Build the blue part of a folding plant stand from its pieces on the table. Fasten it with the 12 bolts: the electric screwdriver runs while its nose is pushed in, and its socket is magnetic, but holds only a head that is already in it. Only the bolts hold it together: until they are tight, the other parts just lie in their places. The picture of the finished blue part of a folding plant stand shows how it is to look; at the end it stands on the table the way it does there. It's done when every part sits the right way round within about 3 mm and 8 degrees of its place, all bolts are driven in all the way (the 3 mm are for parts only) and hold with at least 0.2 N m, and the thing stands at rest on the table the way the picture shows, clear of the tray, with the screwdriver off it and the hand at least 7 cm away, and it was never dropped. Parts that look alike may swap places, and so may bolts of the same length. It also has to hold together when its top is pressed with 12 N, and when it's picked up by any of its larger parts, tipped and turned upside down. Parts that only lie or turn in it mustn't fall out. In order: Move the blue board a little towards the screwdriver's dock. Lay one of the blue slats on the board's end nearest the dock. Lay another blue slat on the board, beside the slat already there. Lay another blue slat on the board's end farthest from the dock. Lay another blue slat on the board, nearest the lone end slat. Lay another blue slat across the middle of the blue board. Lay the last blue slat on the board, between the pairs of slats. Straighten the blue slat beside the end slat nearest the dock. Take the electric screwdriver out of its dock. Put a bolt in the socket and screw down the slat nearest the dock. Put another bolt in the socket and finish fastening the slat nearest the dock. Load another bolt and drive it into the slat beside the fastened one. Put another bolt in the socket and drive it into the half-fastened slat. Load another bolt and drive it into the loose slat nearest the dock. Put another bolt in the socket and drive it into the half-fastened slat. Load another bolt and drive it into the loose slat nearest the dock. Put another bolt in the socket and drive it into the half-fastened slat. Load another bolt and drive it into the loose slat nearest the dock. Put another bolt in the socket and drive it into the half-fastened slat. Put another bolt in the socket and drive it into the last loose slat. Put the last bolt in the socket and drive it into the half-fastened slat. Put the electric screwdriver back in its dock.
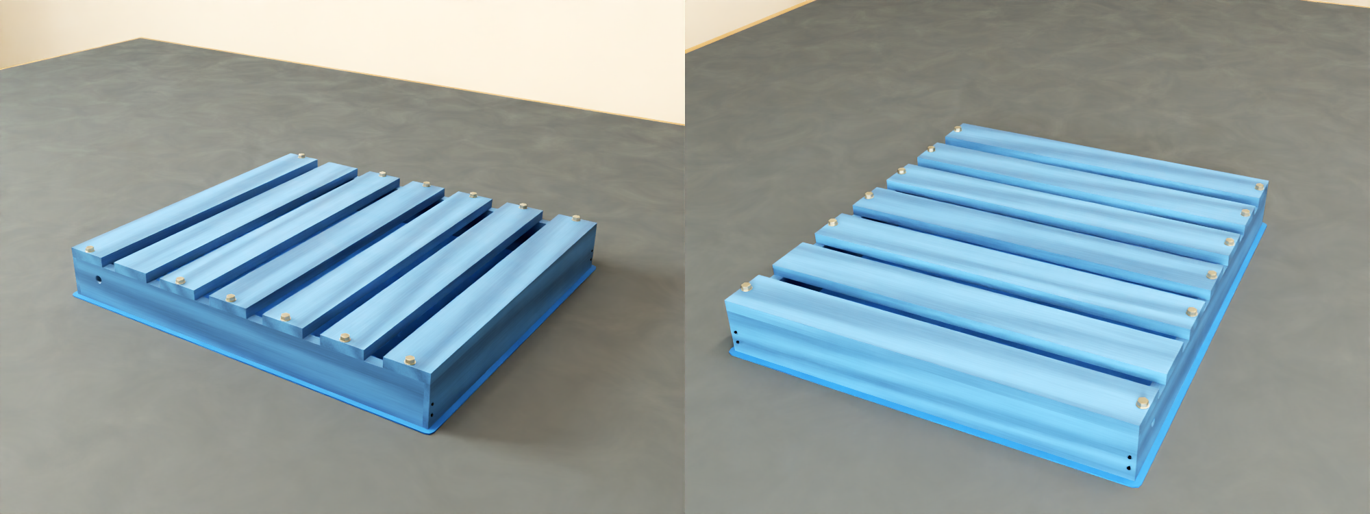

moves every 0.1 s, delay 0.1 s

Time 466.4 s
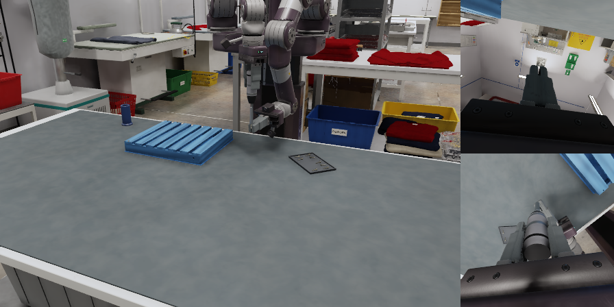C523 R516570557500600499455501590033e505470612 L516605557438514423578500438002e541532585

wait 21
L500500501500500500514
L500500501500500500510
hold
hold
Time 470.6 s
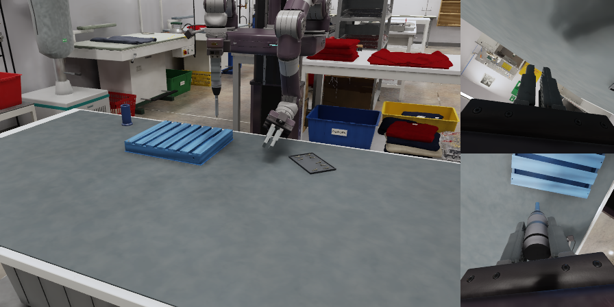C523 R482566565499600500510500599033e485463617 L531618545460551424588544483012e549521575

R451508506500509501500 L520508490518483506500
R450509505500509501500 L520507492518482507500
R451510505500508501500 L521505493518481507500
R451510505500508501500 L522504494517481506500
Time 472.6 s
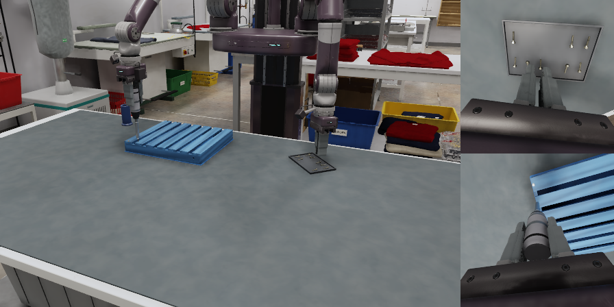C523 R417587570499600500548500588033e449487616 L575624546500600495473505596012e576498564

L506507505504493500500
L503507503502497500500
L502506502
L501504501
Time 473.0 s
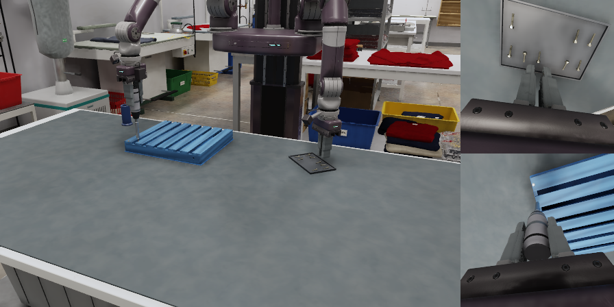C523 R417587570499600500548500588033e449487616 L577627548500600500464500593012e578502563

L500501500500500500500
L500500501
hold
hold
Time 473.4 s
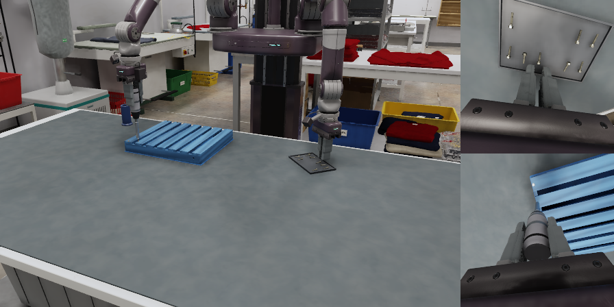C523 R417587570499600500548500588033e449487616 L577628548500600500464500593012e578503563

hold
hold
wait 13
R500500501
R501501500
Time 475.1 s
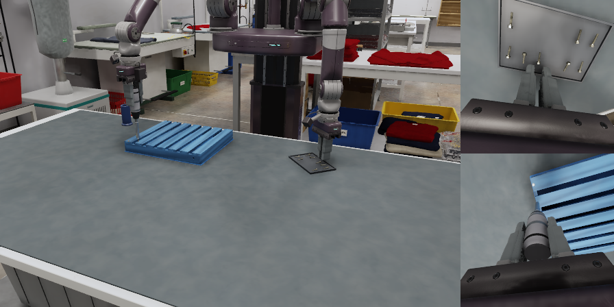C523 R417587570499600500548500588033e449487616 L577628548500600500464500593012e577503563

R501501500
R501500501
R501500502
hold
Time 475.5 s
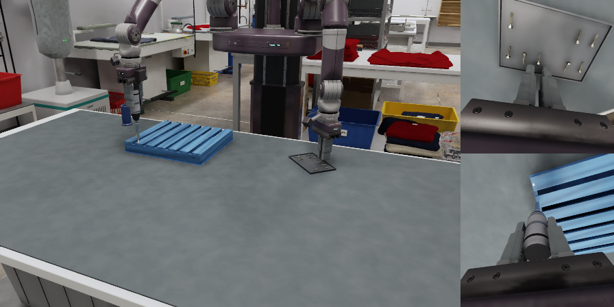C523 R417588570499600500548500588033e449488615 L577628548500600500464500593012e577503563

R501499502
R501499503
R501499503
R501499503
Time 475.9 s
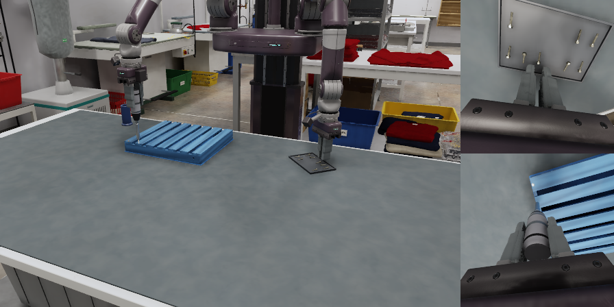C523 R418589571499600500548500588033e449488616 L577628548500600500464500593012e577503563

R500499503
R499499502
R498499501
R498499500
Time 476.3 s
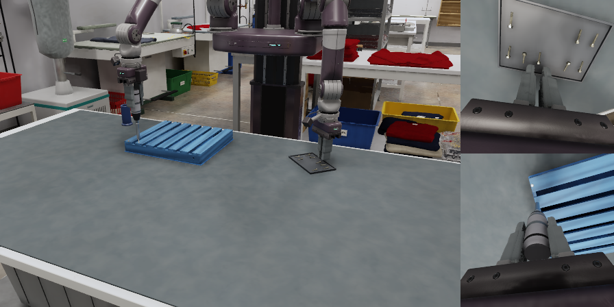C523 R417589571499600500548500588033e449488616 L577628548500600500464500593012e577503563

R500499499
hold
R502499500
R503499500
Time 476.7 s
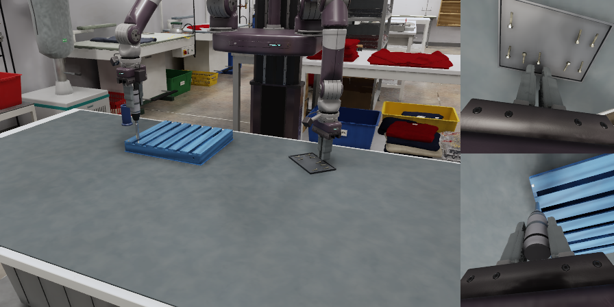C523 R417589571499600501548500588033e449488616 L577628548500600500464500593012e577503563

R503499500
hold
R500499501
R499499502
